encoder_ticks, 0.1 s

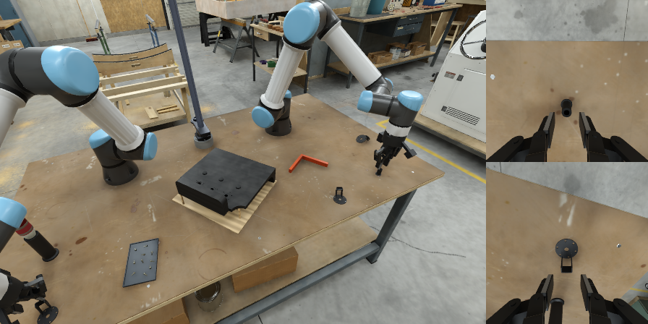R joints -30 28 92 107 102 136, 606 -640 92, -30 -8 -95, 26 -97 0, 40. L joints -33 20 110 130 90 -33, 590 605 68, -1 -1 -100, 0 -100 1, 36. Camera 1076 -218 724, -72 29 -63, 41 91 -5
1706,2366,3095,3264,3214,3600,40,1669,2279,3298,3525,3074,1671,36

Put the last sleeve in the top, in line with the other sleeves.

1706,2366,3095,3264,3214,3600,40,1669,2293,3308,3552,3074,1671,36
